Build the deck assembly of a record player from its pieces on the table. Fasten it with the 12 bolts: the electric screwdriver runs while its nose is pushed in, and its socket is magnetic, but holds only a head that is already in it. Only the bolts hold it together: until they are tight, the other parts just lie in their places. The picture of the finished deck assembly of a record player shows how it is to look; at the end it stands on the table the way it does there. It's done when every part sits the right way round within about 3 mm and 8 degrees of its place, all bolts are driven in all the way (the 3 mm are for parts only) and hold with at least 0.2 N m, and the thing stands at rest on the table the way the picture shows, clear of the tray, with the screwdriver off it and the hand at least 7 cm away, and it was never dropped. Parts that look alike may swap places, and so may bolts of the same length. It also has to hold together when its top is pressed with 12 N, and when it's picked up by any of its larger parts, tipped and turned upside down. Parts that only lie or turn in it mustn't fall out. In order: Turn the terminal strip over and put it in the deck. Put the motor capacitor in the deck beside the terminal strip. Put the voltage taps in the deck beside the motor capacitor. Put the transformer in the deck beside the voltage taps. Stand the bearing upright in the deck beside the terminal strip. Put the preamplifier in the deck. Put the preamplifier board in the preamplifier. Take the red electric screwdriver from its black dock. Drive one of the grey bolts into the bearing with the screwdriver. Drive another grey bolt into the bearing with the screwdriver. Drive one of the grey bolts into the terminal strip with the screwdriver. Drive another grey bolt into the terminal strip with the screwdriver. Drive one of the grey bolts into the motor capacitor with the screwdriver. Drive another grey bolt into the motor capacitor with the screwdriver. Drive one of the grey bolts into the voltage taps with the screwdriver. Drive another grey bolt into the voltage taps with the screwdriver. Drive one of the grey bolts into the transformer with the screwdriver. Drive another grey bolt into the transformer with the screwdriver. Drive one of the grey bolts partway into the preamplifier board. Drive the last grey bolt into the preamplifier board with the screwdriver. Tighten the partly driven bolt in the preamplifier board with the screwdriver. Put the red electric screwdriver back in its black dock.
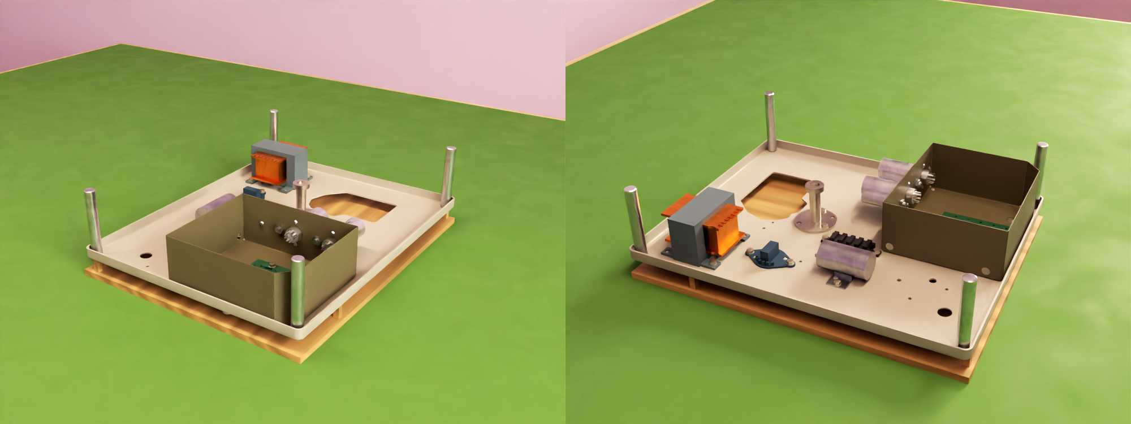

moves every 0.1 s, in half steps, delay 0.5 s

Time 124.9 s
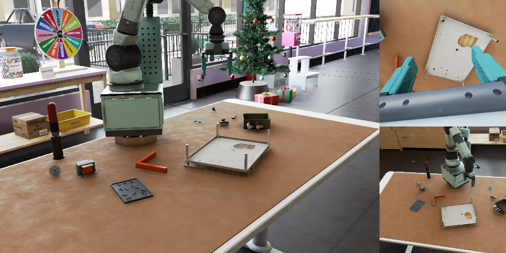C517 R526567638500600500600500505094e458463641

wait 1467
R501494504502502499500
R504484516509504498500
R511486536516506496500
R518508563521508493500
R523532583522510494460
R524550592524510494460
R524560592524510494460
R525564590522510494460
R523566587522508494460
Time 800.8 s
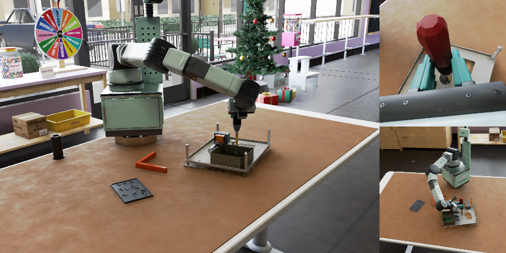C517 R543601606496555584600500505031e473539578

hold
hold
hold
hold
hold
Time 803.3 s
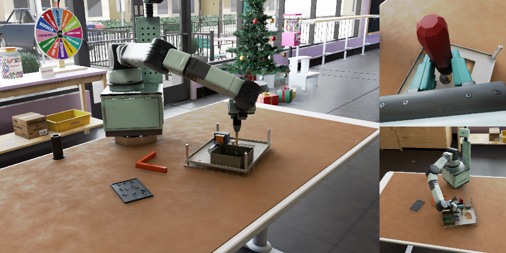C517 R543601606496555584600500505031e473539579

hold
hold
hold
hold
R500508500
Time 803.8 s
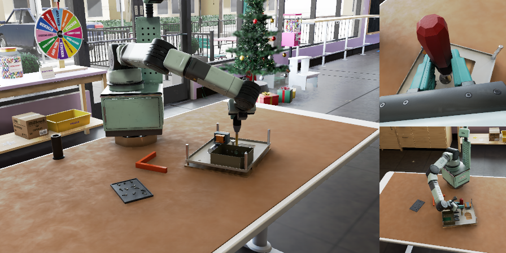C517 R543602606496555584600500505031e473539579

hold
hold
hold
hold
hold
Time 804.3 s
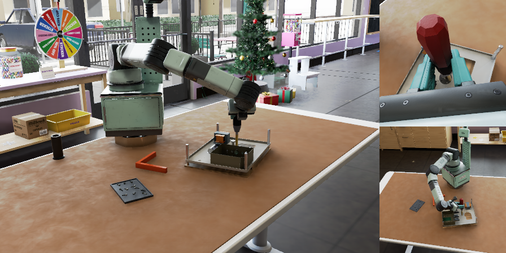C517 R543602606496555584600500505031e473540579

hold
hold
hold
hold
hold
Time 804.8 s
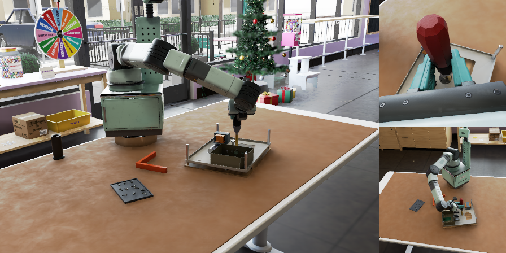C517 R543602606496554584600500505031e473540579

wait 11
R499498502
R499486502
R500464500
R501444498
R501442498
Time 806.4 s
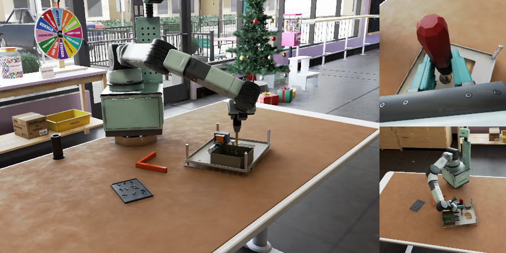C517 R543602606496554584600500505031e474540579

R501452498
R501470498
R500488500
hold
hold
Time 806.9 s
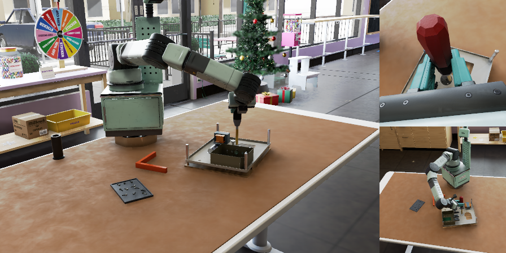C517 R543594606496555583600500505031e472535579

hold
hold
hold
hold
hold
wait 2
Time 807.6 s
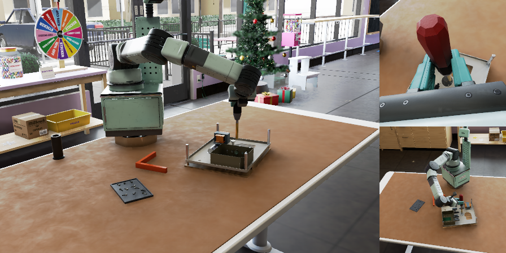C517 R543589606496555583600500505031e472531579

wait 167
R500496500500502500500
R499484502497506503500
R496470501490512506500e472460494
R481462493483520508500
R468464481481528507500
R457470469481532507500
R449476461481534507500
R444484455483534508500
R440488448483534508500
R437492443486534506500
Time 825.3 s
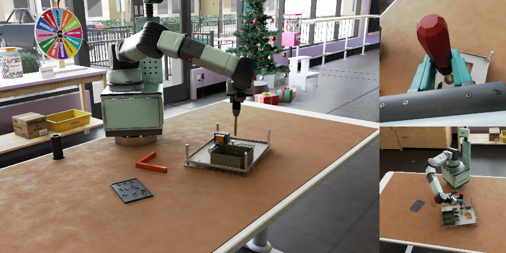C517 R542585606501560580600503496031e466524578

R436494441487536503500e420452513
R435498436487538501500
R432500431489538501500
R429500426490538499500
R426502423492538498500
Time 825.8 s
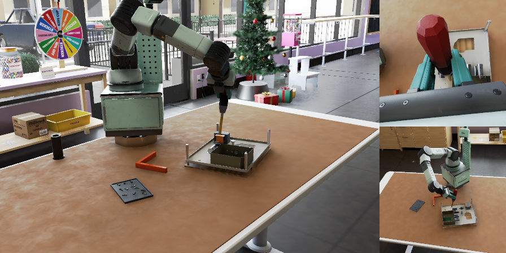C517 R529579595519573566594507466031e446504579

R426502423493538496500e421486515
R426502423495538495500
R424502423496538493500
R422504422498536491500
R420506422498536491500
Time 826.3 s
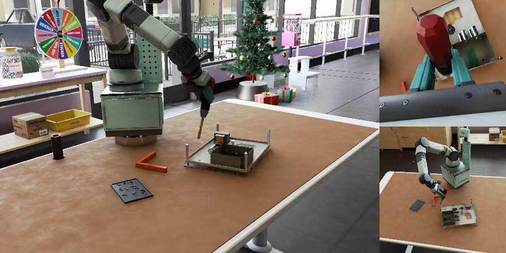C517 R511579579537580548577503436031e426493584

R420508422501536490500
R418508421501534488500e426530506
R416512421502534486500
R420512428504532485500
R416516429505534483500
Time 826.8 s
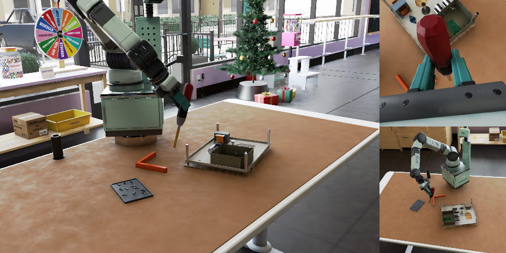C517 R491580559555579528551496414031e407491588

R415520431505532483500
R415526433505532481500
R425532440508530479500
R433538448508528479500
R453536466504520485500e456564502
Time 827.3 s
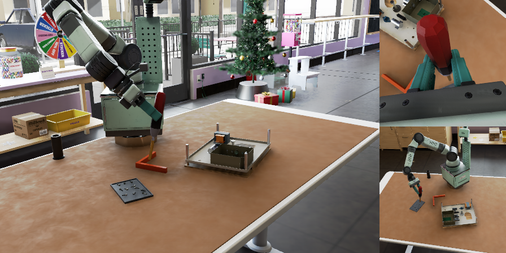C517 R470583539569572510521494403031e389499590

R475528485503512490500
R491516495502506494500
hold
hold
hold
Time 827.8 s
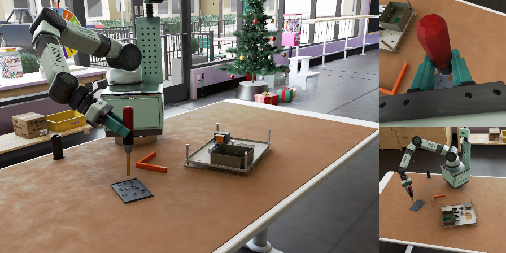C517 R449591523581558493493498400031e374515591

hold
hold
hold
hold
hold
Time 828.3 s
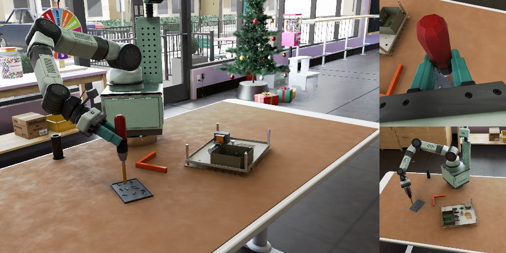C517 R446595521583555489487500401031e370521591

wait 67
R500504500
R500514500
R500524500
R500530500
R498528499
R498524499
R498516499
R500512500
R500508500
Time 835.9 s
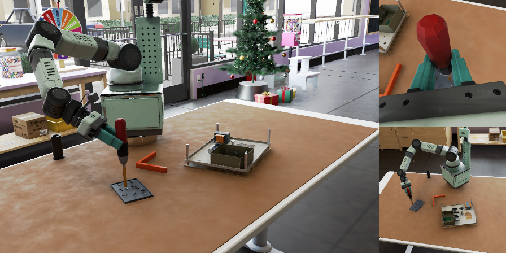C517 R446599521583555489487500401031e370523591

R500506500
R500504500
R500502500
R500502500
hold
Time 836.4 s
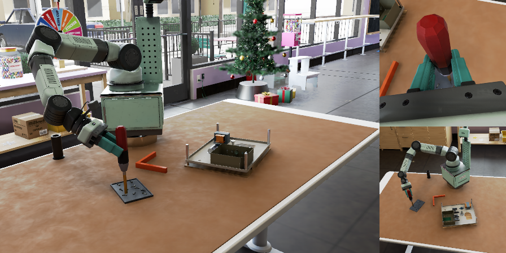C517 R446604520583555489487500401031e370527589

R499502502500496500500
R499502502500490500500
R499502504500482500500
R498502506500474500500
R500502508500468500500
R500502508500466500500
R500502508500466500500
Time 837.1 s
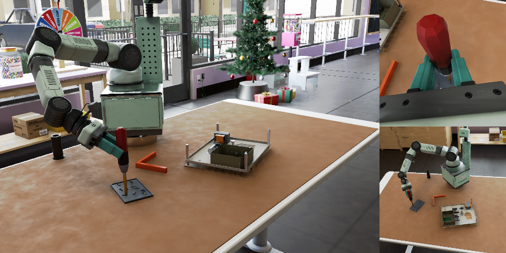C517 R446605521583554490488500401031e370528589

R498502508500468500500
R500502508500468500500
R500502506500468500500
R500502506501470502500
R499502504499478502500
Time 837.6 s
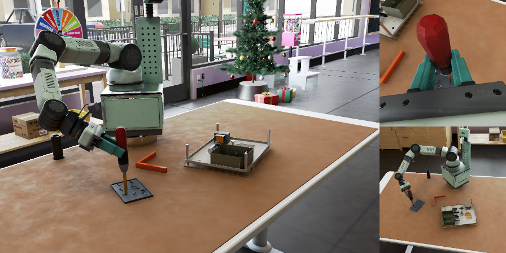C517 R445605522584554509511500401031e375532584

R499502504500486500500
hold
hold
R502498501
R502494501
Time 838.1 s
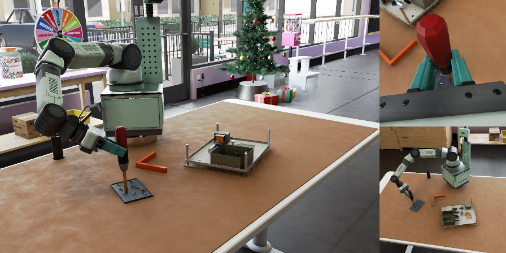C517 R445605524578554532538500408031e385538577

R502492501
R502486501499498502500
R507480504498498506500
R518480509494498513500e503460505
R532486513490496522500
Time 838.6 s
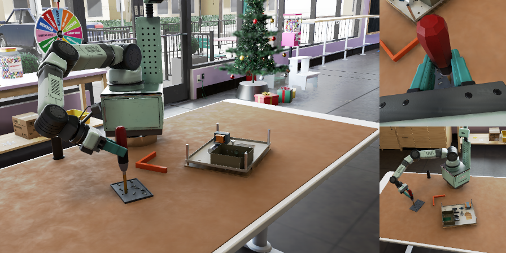C517 R445605524576554537544499410031e387539575

R543494518488494530500
R548498522487494532500
R547502524485494531500
R547506525485492533500
R544510527487492534500
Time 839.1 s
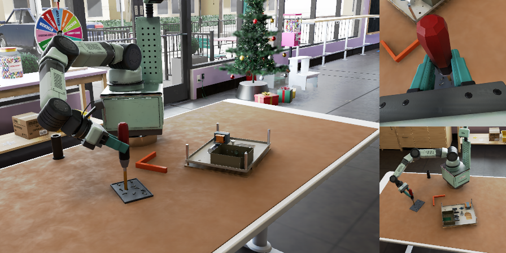C517 R447602525572559537545500411031e388534576

R546514527488492534500e568450500
R543518524488492534500
R546522523487492534500
R544526522487492534500
R539528523488492534500
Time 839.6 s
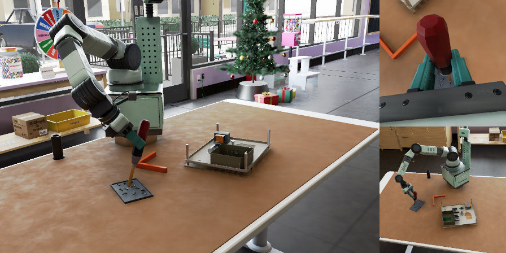C517 R459602531550580531549503413031e399516577

R537530523490492535500
R535532522490492535500
R536536520488492534500
R530538519488492534500
R524540517491492533500e588528506
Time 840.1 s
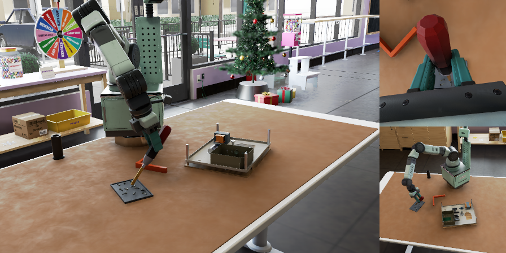C517 R471608537521595524554509416031e419505577

R519542516491492533500
R510536509493492527500
R503528503495494519500
R496516499499498512500
R498506499499500504500
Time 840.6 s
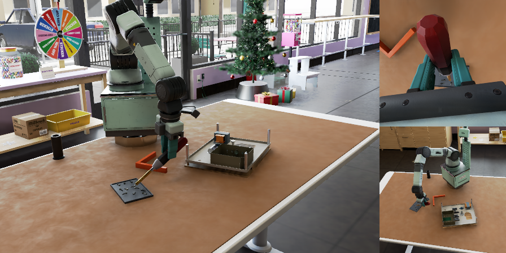C517 R480617542489598515555519419031e445505578

hold
R499498502
hold
hold
hold
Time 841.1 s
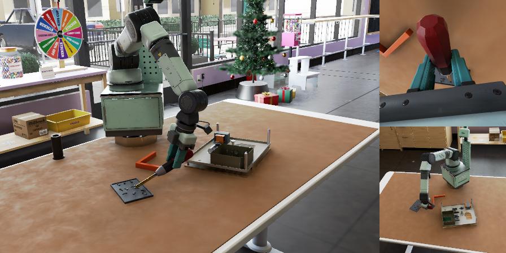C517 R482626544468594509555526421031e460513579

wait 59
R499498498
R495502495
R490504493
R484506491
R482506491
R482506491
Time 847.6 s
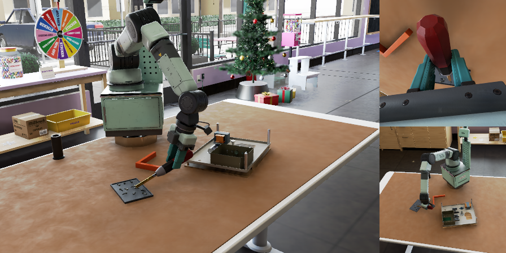C517 R482626545468594509555526420031e460513579

R486504492
R488502492
R490500493
R491500495
R494500498
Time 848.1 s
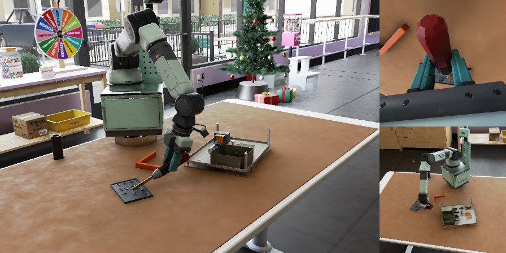C517 R479628543468594509555526420031e458514578

R496500499
R495498496
R491498495
R491498495
R493496496
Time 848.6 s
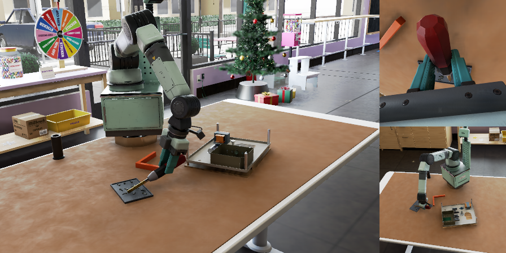C517 R476629541468594509555526420031e457514577

R495494496
R495496496
R495498496
R497500497
R498500499
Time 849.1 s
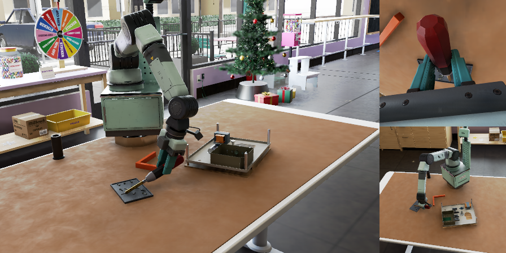C517 R474629540468594509555526420031e456514577

R496502499
R498502499
hold
R498500499
hold
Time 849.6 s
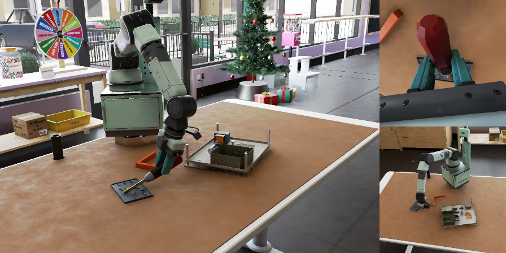C517 R473629540468594509555526420031e455514577

R497500497
R497498497
R497496497
hold
R498498499
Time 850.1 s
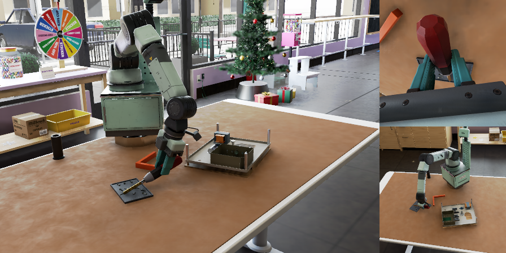C517 R473629540468594509555526420031e455515577

R502498501
R505496504
R512492508
R518490509
R524488511e507498504
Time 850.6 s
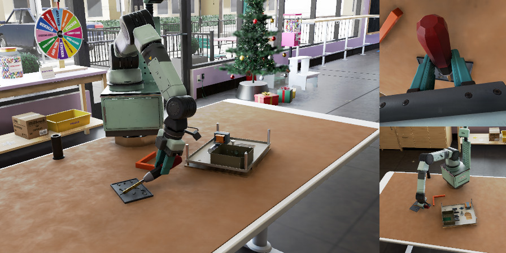C517 R472629539468594509554526420031e455514577

R525488513
R522488512
R516492511
hold
hold
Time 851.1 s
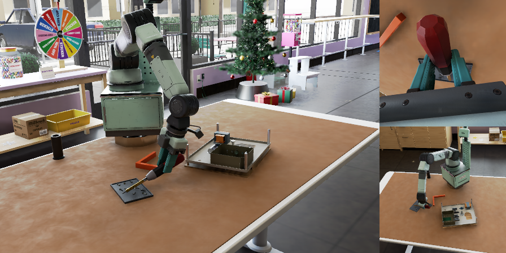C517 R475628541468594509555526420031e456513578

hold
hold
hold
hold
hold
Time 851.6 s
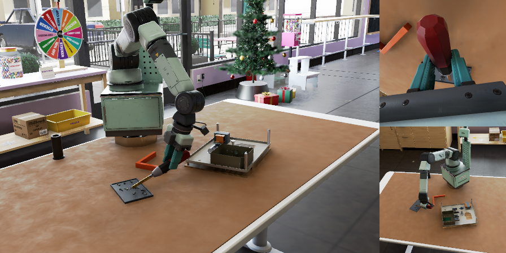C517 R479626543468594509555526420031e458512579

hold
hold
hold
hold
hold
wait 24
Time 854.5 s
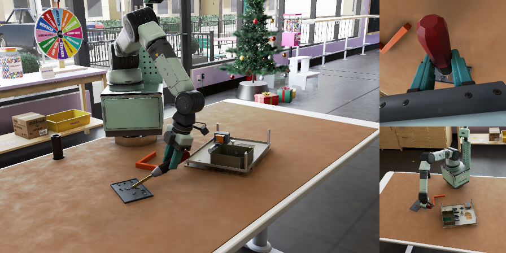C517 R479626543468594509555526420031e458512579

hold
hold
hold
hold
hold
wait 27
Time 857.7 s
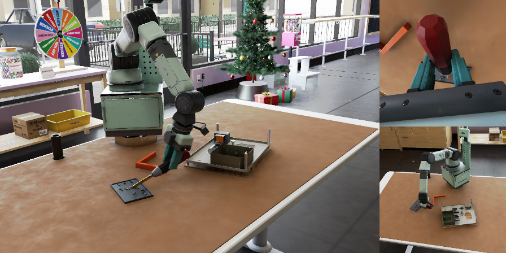C517 R479626543468594509555526420031e458512579

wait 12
R500496500
R501480502504498499500
R505458505509496496500
R516434517517492492500
R532418536522488487500
R544412550525488484500
R554416561528488483500e474466511
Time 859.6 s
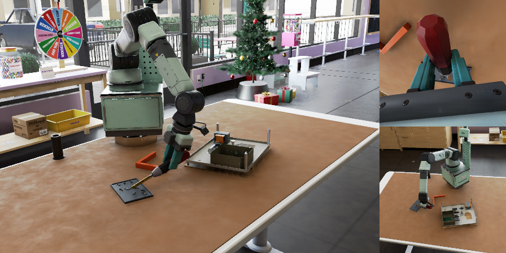C517 R479626543468594509555526420031e458512579

R557424564528486481500
R557434564526486482500
R559440564526488482500
R558444566526488482500
R556452561524488480500
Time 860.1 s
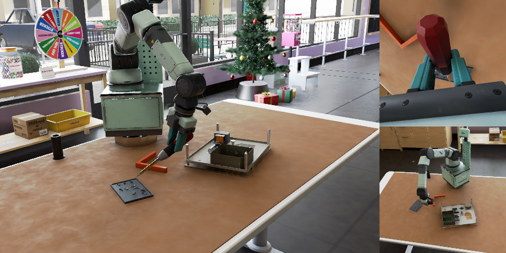C517 R485610550475595521563532429031e453504581

R560454562524488480500
R559460558522490481500
R558464560522490479500
R558470560523490477500e501518490
R556476559523490477500
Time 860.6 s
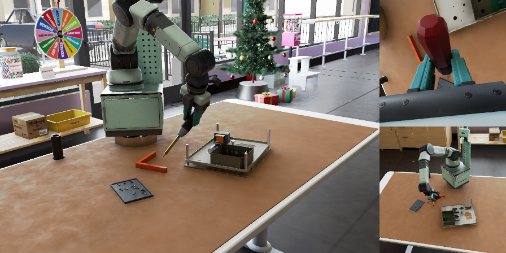C517 R500593566487591540576535445031e450499583

R555482555520490479500
R555488555521490477500
R553496556521492477500
R547504555522492475500
R544518550522492473500
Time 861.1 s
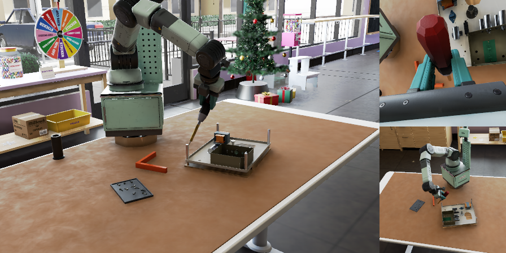C517 R515583582499582557587529460031e451500583

R538530544522492473500
R528544535519492476500
R518556524516494480500e501576473
R512554516510498486500
R509542511505500495500
